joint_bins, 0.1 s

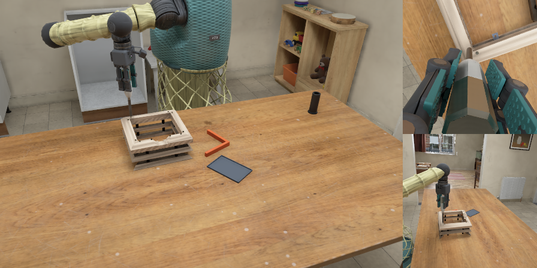R joints 145 97 49 123 -87 -105 -17, 493 -551 261, 1 1 -100, 71 -70 -1, 31. Torso joints 624. Base. Camera 1705 -862 816, -74 39 -54, 46 89 1

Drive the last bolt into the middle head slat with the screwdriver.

128 128 128 128 127 128 128 0 128 128 128 128
